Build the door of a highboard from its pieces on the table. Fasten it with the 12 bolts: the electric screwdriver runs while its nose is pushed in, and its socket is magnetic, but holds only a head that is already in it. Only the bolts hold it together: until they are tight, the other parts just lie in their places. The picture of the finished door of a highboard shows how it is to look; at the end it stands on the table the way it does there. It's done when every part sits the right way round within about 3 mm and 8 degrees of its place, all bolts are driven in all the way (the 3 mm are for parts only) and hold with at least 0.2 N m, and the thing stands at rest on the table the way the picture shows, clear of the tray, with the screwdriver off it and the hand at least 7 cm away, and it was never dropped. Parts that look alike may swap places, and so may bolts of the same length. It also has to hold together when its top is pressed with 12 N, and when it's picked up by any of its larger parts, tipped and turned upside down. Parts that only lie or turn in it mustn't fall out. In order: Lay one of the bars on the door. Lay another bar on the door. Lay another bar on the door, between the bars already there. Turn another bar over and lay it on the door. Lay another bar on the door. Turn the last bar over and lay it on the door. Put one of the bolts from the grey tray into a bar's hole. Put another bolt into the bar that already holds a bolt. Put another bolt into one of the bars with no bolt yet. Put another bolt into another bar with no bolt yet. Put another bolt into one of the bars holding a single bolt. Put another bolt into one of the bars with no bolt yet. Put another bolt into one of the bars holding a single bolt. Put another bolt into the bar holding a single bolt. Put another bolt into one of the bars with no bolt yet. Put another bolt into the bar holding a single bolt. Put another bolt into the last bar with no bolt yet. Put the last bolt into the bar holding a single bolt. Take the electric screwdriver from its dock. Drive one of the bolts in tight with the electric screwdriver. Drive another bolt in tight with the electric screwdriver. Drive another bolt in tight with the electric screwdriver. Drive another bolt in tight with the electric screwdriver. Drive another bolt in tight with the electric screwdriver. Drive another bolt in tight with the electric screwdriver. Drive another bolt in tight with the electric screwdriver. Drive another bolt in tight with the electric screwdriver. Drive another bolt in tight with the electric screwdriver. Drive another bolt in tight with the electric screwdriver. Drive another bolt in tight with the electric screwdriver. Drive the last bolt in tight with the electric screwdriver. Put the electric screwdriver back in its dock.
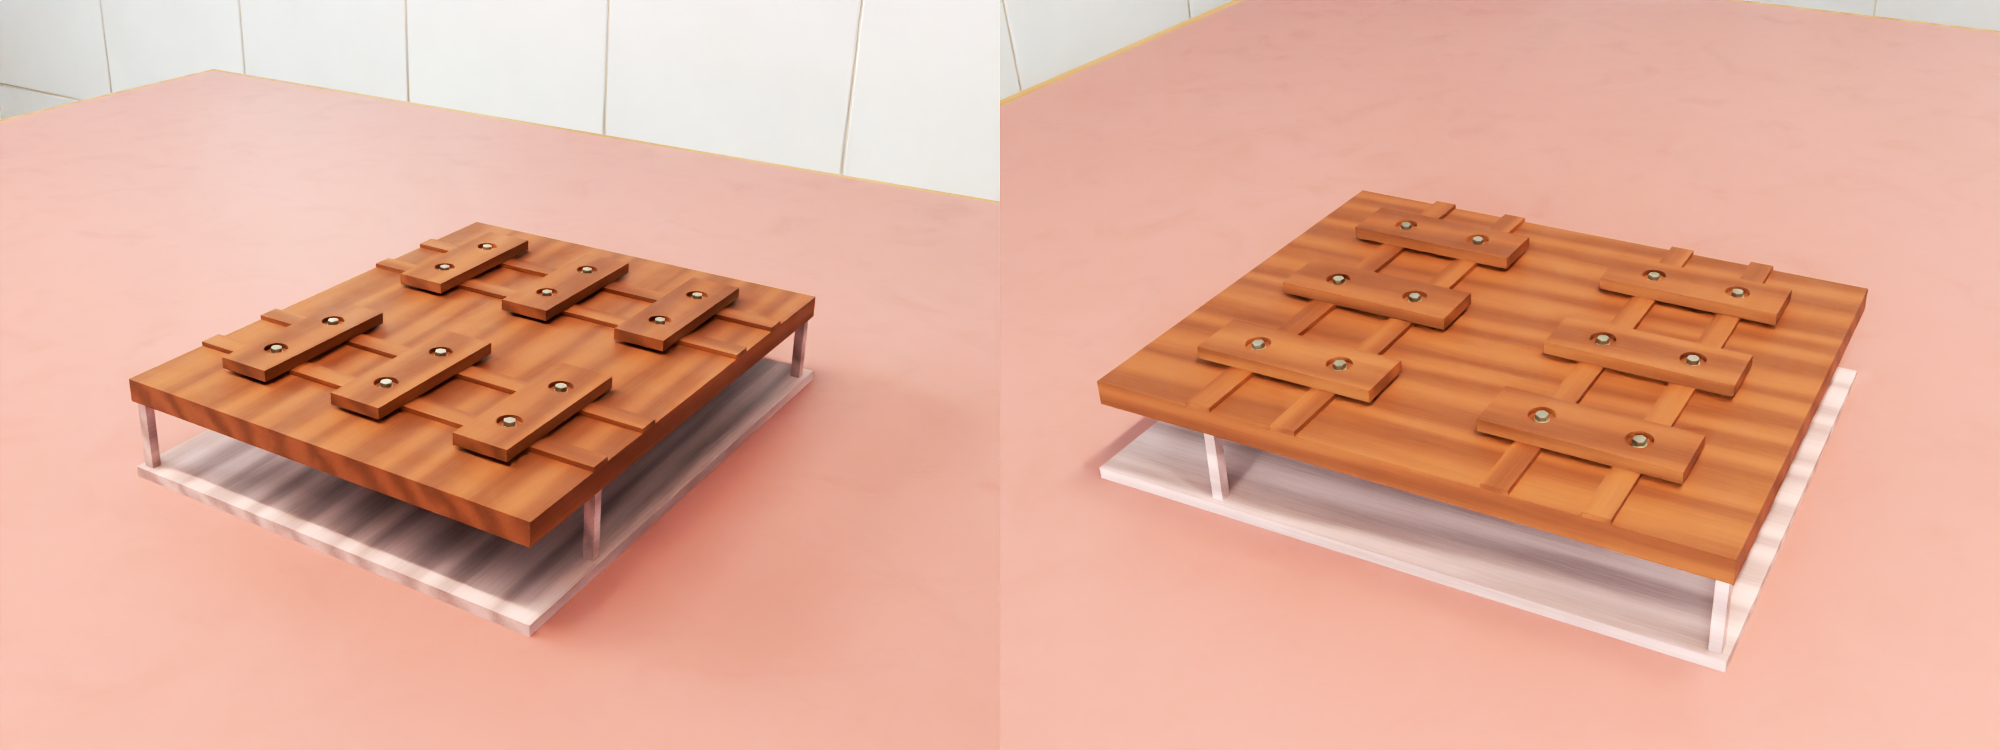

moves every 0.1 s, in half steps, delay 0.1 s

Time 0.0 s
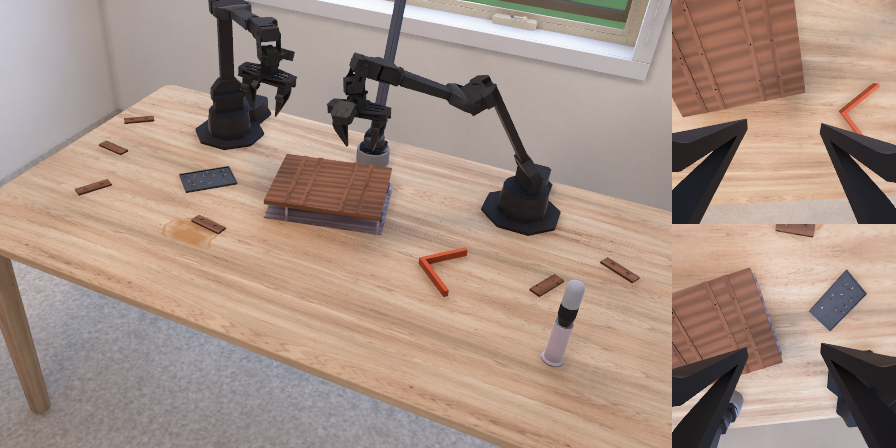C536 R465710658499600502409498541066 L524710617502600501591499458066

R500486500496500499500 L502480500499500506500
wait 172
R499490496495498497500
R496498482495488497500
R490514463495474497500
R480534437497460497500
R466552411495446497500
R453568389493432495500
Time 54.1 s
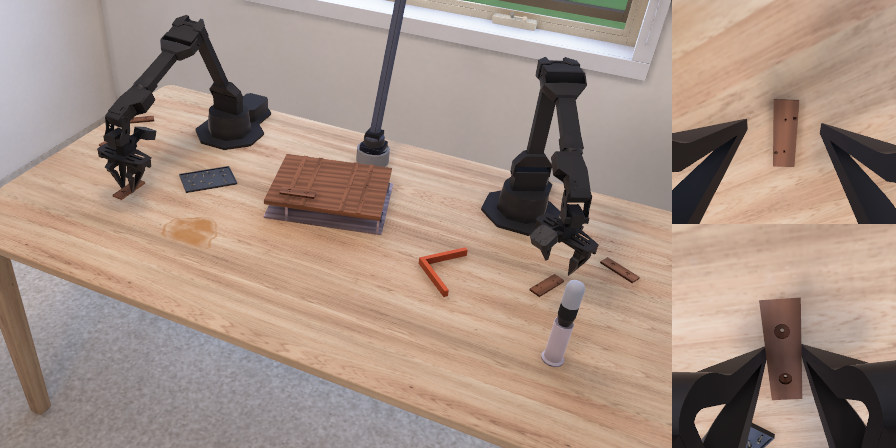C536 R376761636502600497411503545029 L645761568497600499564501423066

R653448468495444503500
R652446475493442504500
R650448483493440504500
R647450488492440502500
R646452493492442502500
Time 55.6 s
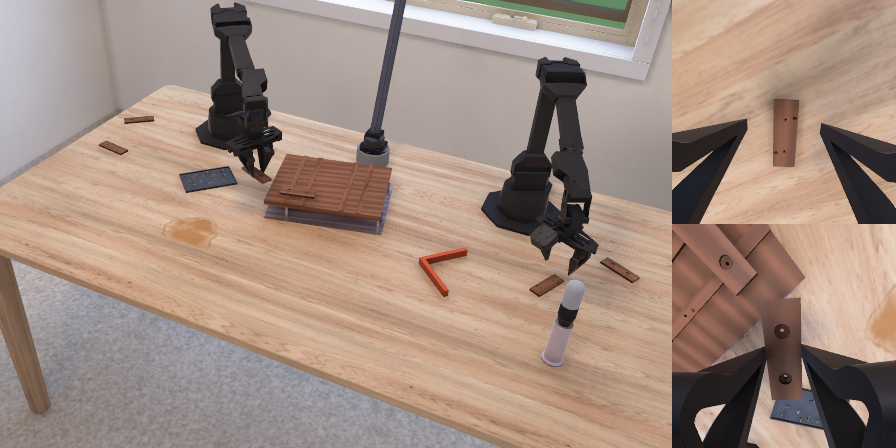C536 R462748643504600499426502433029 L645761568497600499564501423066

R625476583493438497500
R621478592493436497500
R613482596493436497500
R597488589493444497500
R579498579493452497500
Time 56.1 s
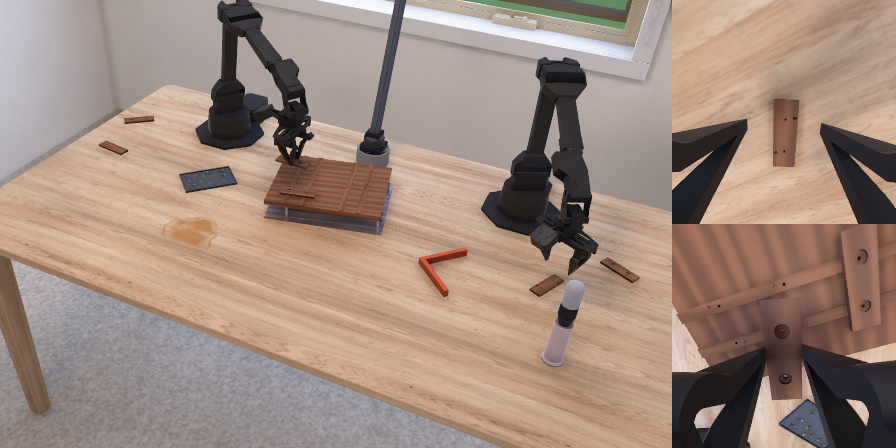C536 R484747658504600500457502410029 L645761568497600499564501423066

R556512559495466497500
R535522539498478498500
R521520520
R512516510
hold
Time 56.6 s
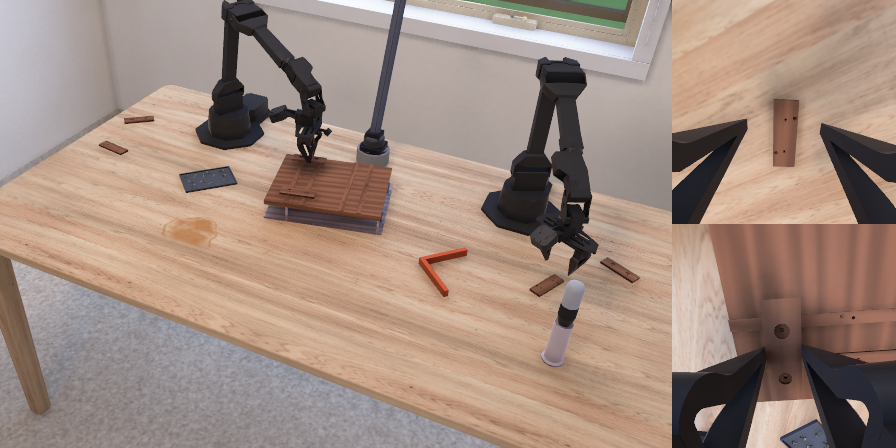C536 R495752669504600500478501402029 L645761568497600499564501423066

hold
hold
hold
hold
hold
R505496503
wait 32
R508492498
R509492496
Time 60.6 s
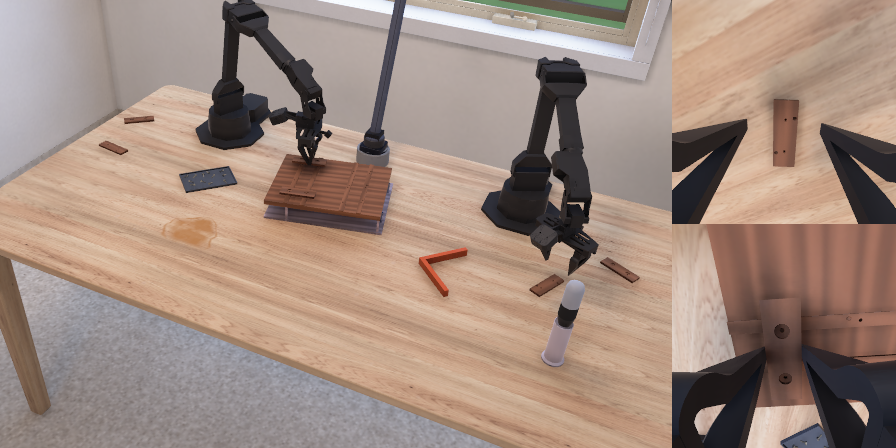C536 R495753670504600500478501402029 L645761568497600499564501423066

R508496498500498498500
R509500502502498498500
R509502504
R509504502
R506506501
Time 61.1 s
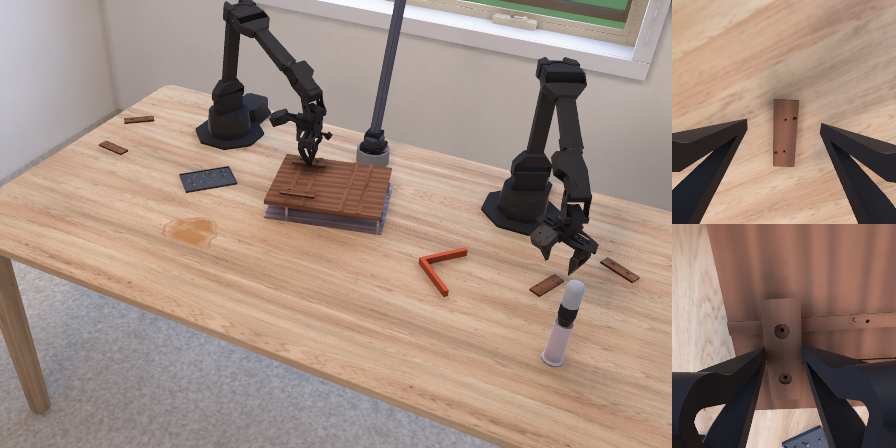C536 R495755670504600502478503402029 L645761568497600499564501423066

R506508501
R504506501
R504504501
hold
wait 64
R504500501500498498515
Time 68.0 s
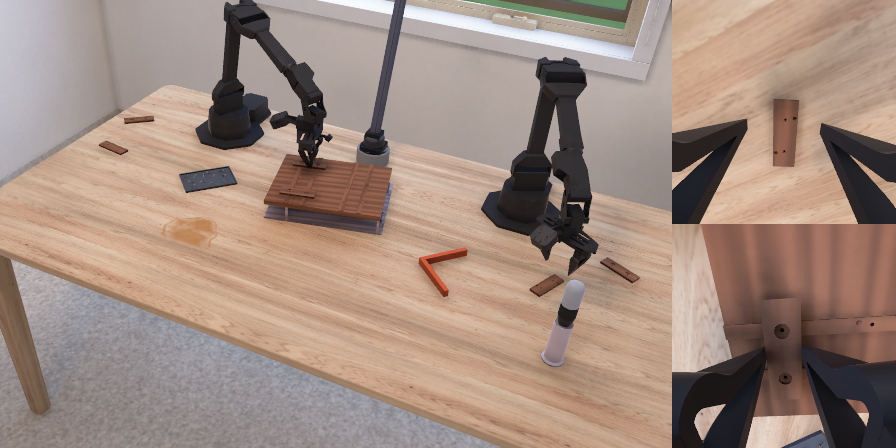C536 R495756670504600502479502402029 L645761568497600499564501423066

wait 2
R502496502
R504492499498500498500
R505476495495500497500
R506462489493500495500
R503452487493502495500
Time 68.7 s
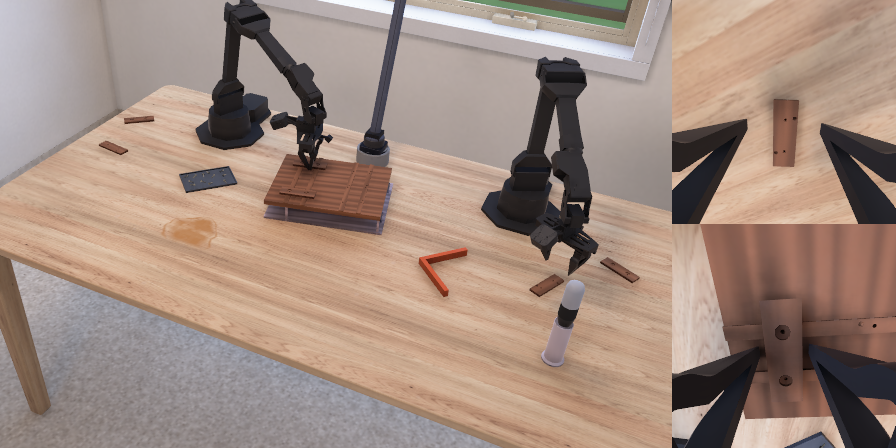C536 R495757670504600502479503402044 L645761568497600499564501423066

R500442484492504493500
R488440474492510493500
R468442464494516493500
R437452448495528495500
R410462436495536495500
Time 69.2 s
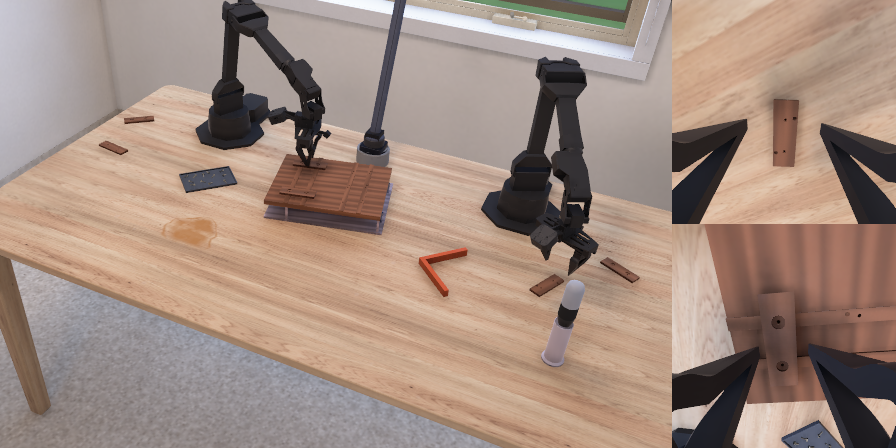C536 R493752669503600502476503403044 L645761568497600499564501423066

R388472428495544495500
R370482430495550497504
R363486436495552497500
R360486443493552497500
R360486451493550497500
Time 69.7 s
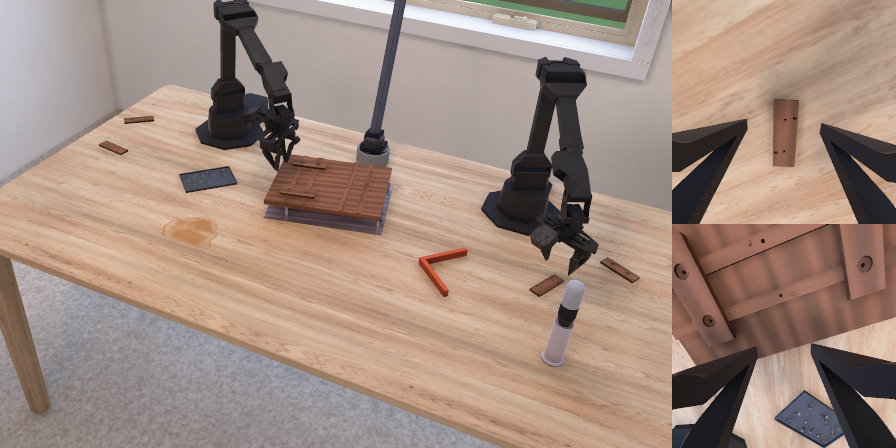C536 R475750658504600501454503411048 L645761568497600499564501423066

R360488459494550499500
R356492468496550499500
R352492477496552499500
R346490487494554499500
R344486497494556499500
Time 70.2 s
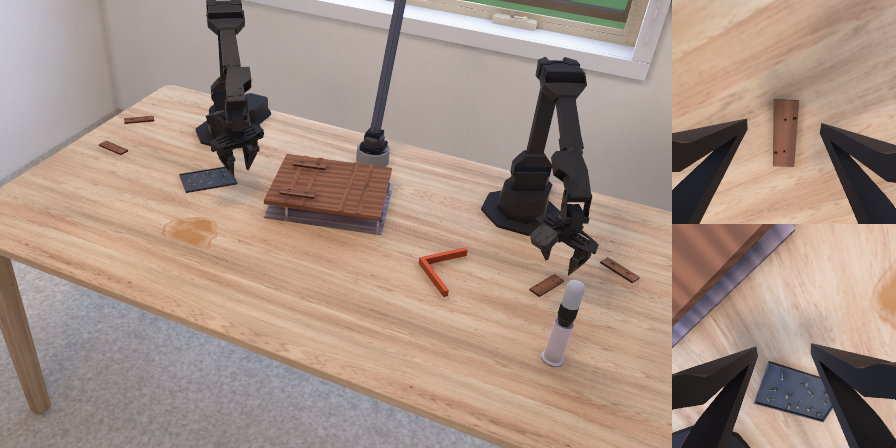C536 R444752649504600500425503434048 L645761568497600499564501423066

R347484511494556499500
R351484522494554501500
R354486534494554501500
R356488544494554501500
R359486549494554501500
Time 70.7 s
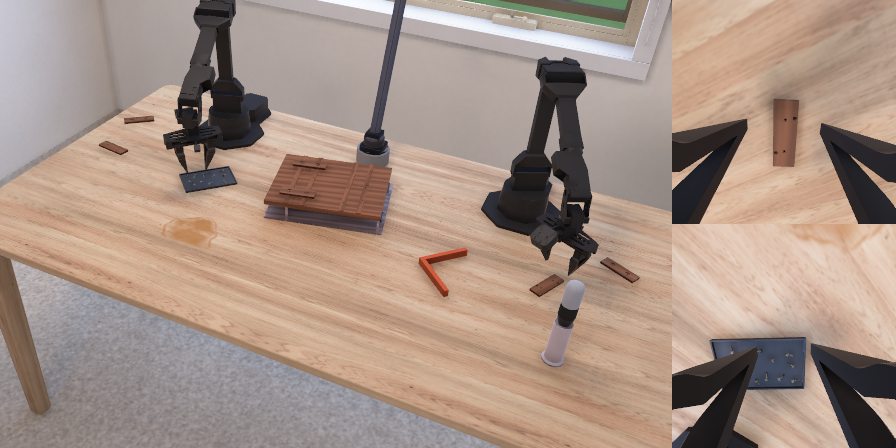C536 R414753652503600498406502466048 L645761568497600499564501423066

R363484555494554501500
R362486563495554503500
R364490573495556503500
R369492584497556503500
R377494594497558503500
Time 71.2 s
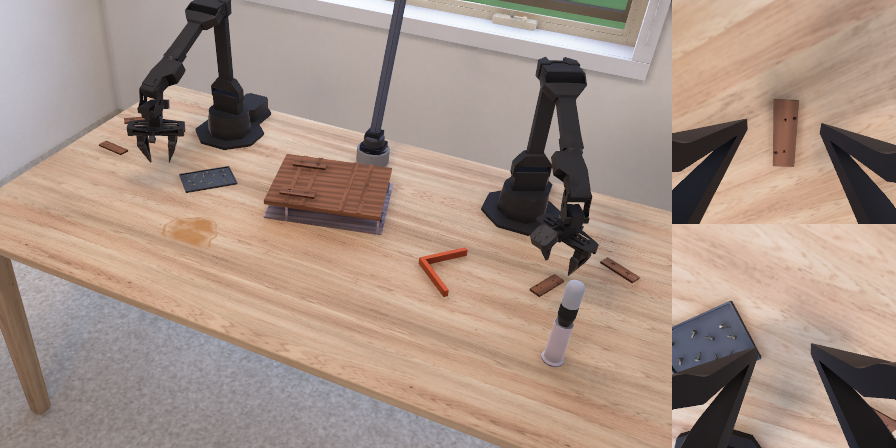C536 R387753663502600497400502501048 L645761568497600499564501423066

R387494603497558503500
R395494609497558503500
R399492620497558505500
R407490627497558505500
R418490629497558505500
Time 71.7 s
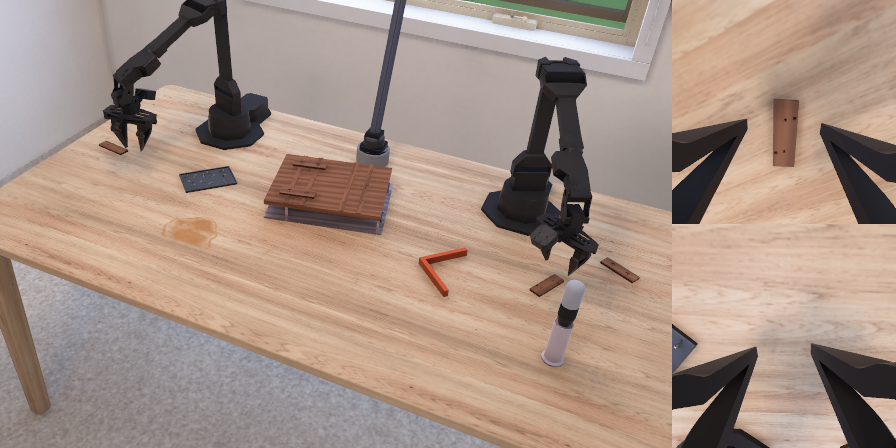C536 R365755684501600497408502539048 L645761568497600499564501423066

R430492630497556505500
R441492634497556505500
R450490638497558505500
R460490642497560507500
R471490646499562506500
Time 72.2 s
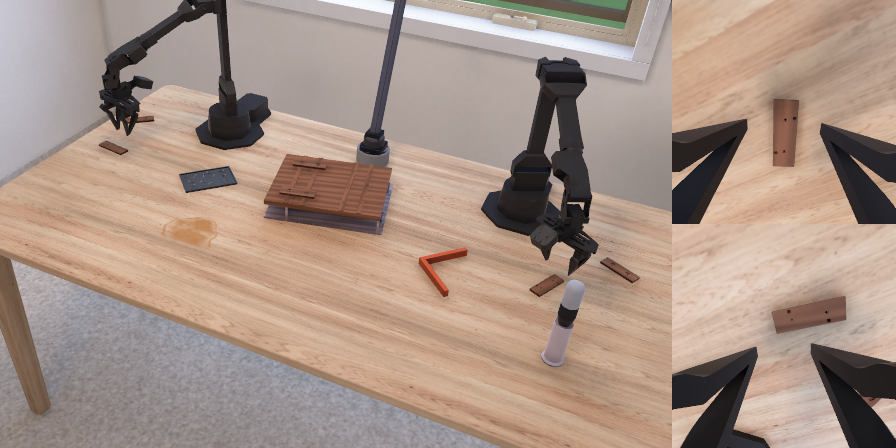C536 R352756710500600497429502571048 L645761568497600499564501423066

R486488651499562506500
R497488654499560504500
R506498646500556502500
R509508627500550502500
R512514602500540502500
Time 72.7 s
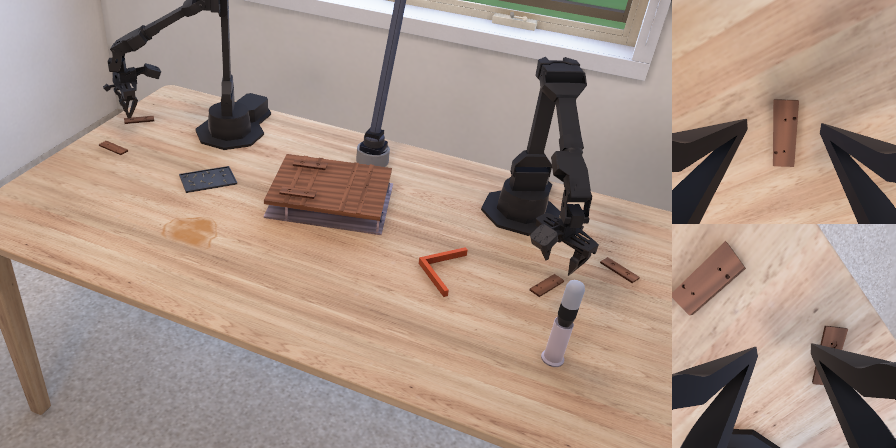C536 R349757739498600497463502593048 L645761568497600499564501423066

R513518577500528502500
R509520551500518502500
R504516530
R501510512
hold
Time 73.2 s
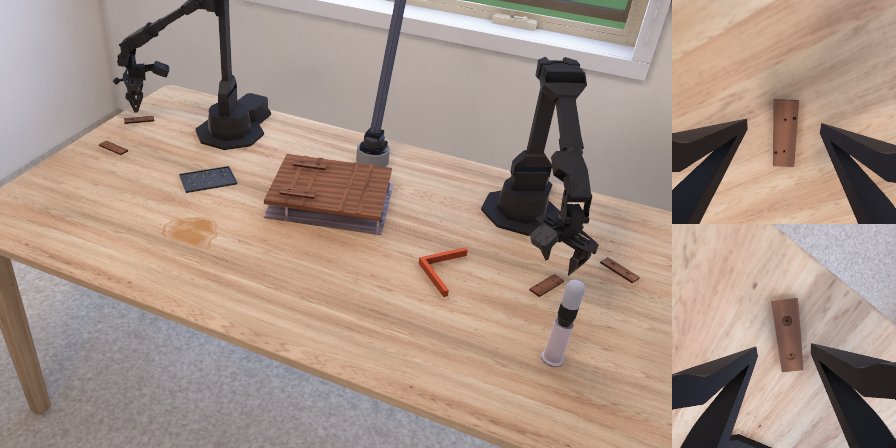C536 R351760754497600498482502598048 L645761568497600499564501423066

R501500504500500500500
hold
hold
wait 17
R499500504500500502495
R499504504500498500500
